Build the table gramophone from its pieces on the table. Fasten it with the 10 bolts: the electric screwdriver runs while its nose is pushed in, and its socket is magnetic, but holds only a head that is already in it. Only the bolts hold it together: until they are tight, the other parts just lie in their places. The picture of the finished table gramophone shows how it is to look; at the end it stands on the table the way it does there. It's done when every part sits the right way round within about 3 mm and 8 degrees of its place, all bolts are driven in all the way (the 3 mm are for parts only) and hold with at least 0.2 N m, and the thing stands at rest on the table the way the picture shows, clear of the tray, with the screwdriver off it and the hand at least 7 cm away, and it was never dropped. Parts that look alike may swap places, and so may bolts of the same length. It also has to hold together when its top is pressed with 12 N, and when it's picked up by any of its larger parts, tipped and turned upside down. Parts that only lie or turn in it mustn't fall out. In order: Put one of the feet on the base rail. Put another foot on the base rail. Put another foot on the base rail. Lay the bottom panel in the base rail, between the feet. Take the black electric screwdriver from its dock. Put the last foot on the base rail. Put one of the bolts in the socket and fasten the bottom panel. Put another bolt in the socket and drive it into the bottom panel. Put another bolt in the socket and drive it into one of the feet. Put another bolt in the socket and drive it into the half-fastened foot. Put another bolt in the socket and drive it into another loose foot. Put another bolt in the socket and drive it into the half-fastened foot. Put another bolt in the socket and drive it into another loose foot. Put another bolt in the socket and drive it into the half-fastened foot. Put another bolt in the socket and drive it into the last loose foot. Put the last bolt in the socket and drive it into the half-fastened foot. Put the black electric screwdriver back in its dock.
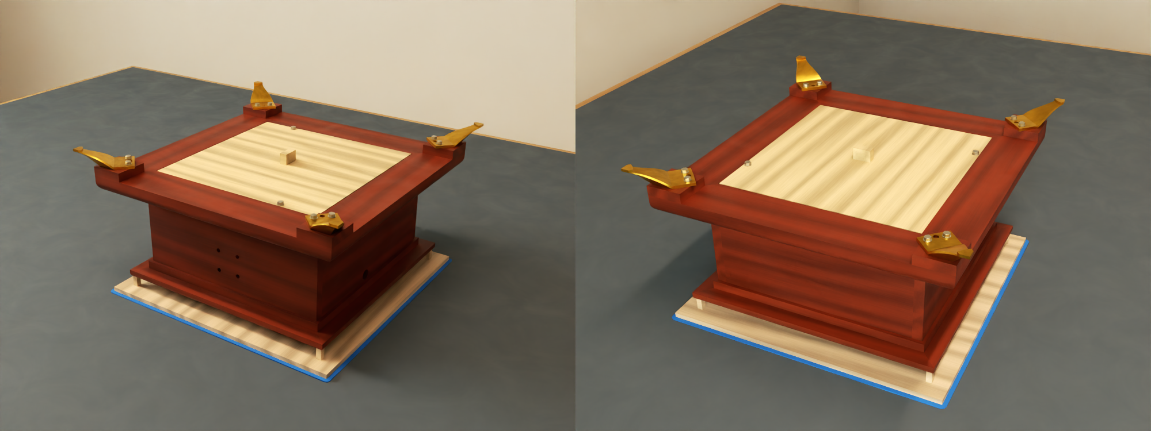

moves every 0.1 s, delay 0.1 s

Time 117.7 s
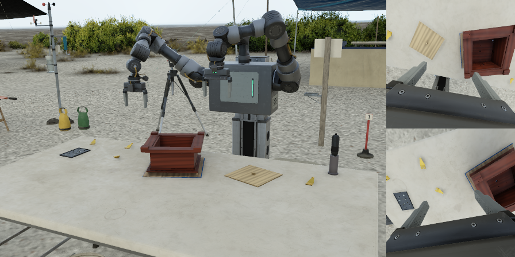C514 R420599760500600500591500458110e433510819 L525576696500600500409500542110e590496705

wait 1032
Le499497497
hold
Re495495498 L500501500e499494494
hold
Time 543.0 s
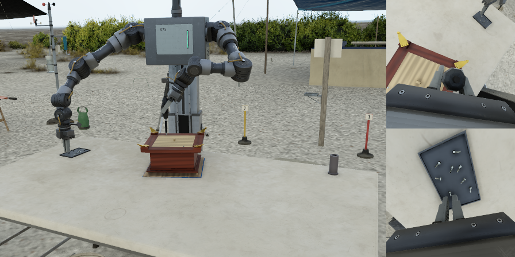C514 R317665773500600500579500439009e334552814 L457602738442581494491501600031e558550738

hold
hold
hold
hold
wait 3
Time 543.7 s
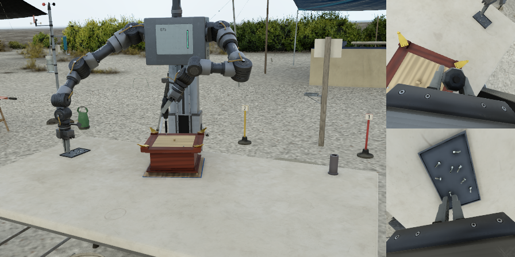C514 R317665773500600500579500439009e334552814 L457602738442581494491501600031e558550738

R500502500 L500500500
R500504500 L500501501501501500500
R501506500 L500502501
R501507500 L501502500
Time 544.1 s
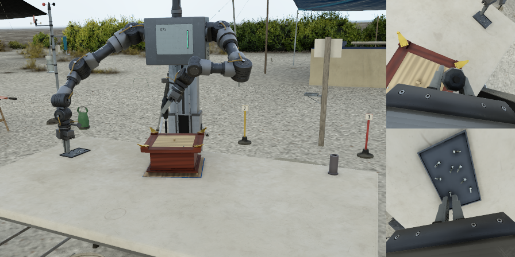C514 R317666773500600500579500439009e335553813 L457602738442581495492500600031e558550738

R501506500 L500502499
R500504501 L500501498
R500503501 L500500499
R500503501500500500491 L502499500
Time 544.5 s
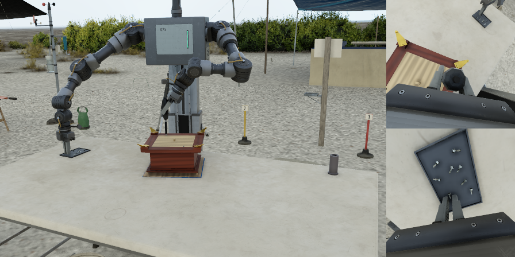C514 R317668773500600500579500439009e337554812 L457603737442582496492500600031e558551739

L502499501
L501499502
L498499502
L497499501
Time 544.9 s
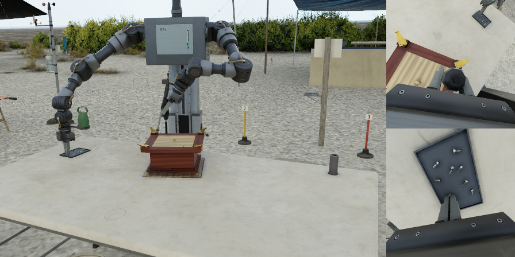C514 R317668773500600500579500439002e337555812 L457603738442581495492500600031e559551739

L497499500
L499499498
hold
L502500500
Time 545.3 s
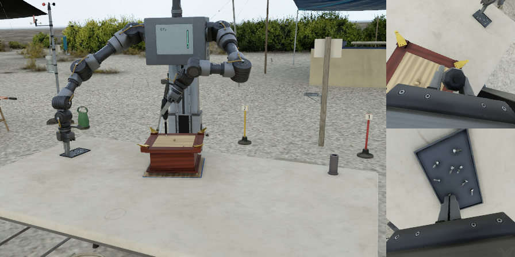C514 R317668773500600500579500439002e337555812 L456603738443582495492500600031e558551738

hold
hold
hold
hold
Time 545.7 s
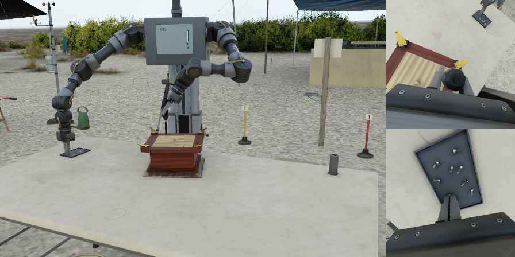C514 R317668773500600500579500439002e337555812 L457603738442581495492500600031e558551739

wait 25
R500501500
R501498499499500500500 L500501500
R502493498499498500500e493491503 L499504500
R507486496497491499500 L499505500
R514480492495483497500 L500504501
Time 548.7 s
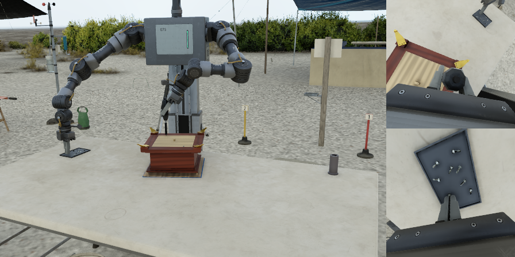C514 R318666772500600498582499443002e334552813 L456605738443582495492500600031e558552739

R522480488492473496500 L500504501
R528483484489465495500 L500506501
R532486481487459496500
R534487479485458498500 L500505500
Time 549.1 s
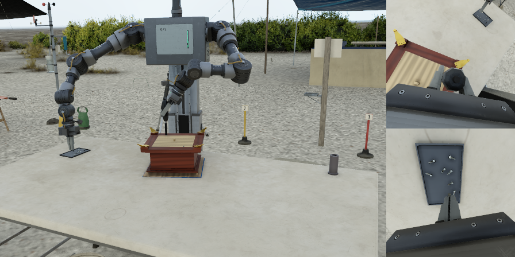C514 R328659767509599487598489484002e329546818 L457606738442582495492500600031e558552739

R535487478483458500500
R534486479482459501500
R534486479481460502500e496492502
R533487479481460504500
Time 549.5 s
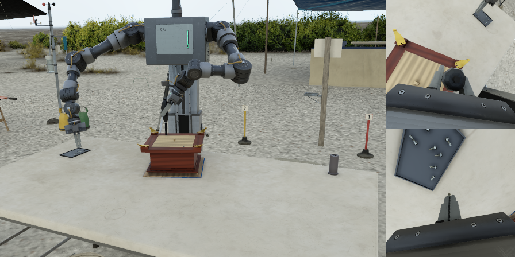C514 R342654758519594471591495542002e327543821 L457606738442582495492500600031e558552739

R534487479479460506500
R535486479478461507500
R535485480477462509500 L500504500
R534485481476464510500
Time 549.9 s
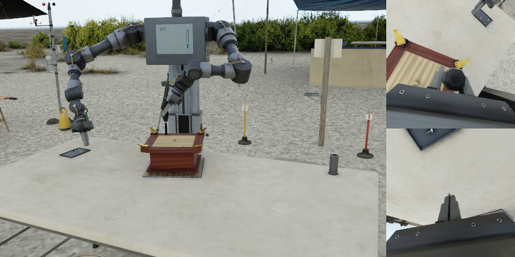C514 R355648749529586458555521581002e327542821 L457606738442582495492500600031e558552740

R534485481475465511500
R534486481474466513500
R534485480473467514500
R533486481472468515500e504505492 L501504500
